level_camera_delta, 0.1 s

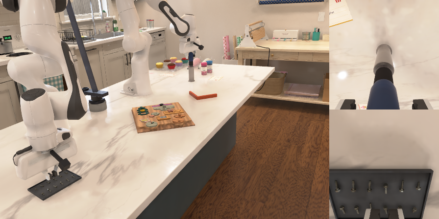R -404 517 832, 1 100 0, -62 0 -79, 9. L 164 382 2086, 1 100 0, -68 0 -74, 64. Camera 567, -2 35 94, 100 6 0

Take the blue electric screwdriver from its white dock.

R500500500500500500501 L500500500
